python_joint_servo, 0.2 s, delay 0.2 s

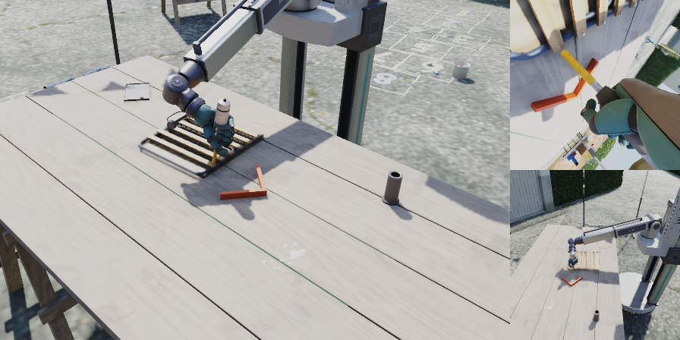R joints -11 75 275 62 -82 157, 761 343 120, 43 85 -29, -86 30 -41, 0, tips 36 65 102, 19 32 74, 6 28 74, -8 26 69, -21 27 70. Torso joints 691. Base. Camera 1573 1208 853, -61 -56 -56, -68 73 1
arm.servo_j([-0.200, 1.310, 0.275, 1.082, -1.436, 2.734])
arm.gripper.move(0.000)
arm.move_thumb(0.036, 0.065, 0.102)
arm.move_index(0.019, 0.032, 0.074)
arm.move_middle(0.006, 0.028, 0.074)
arm.move_ring(-0.008, 0.026, 0.069)
arm.move_little(-0.021, 0.027, 0.070)
torso.move(0.691)
base.move(0.000, 0.000, 0.000)

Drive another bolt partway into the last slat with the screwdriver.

arm.servo_j([-0.154, 1.284, 0.282, 1.218, -1.503, 2.681])
arm.move_thumb(0.033, 0.068, 0.100)
arm.move_index(0.020, 0.030, 0.066)
arm.move_middle(0.006, 0.028, 0.073)
arm.move_ring(-0.009, 0.029, 0.053)
arm.move_little(-0.017, 0.028, 0.053)
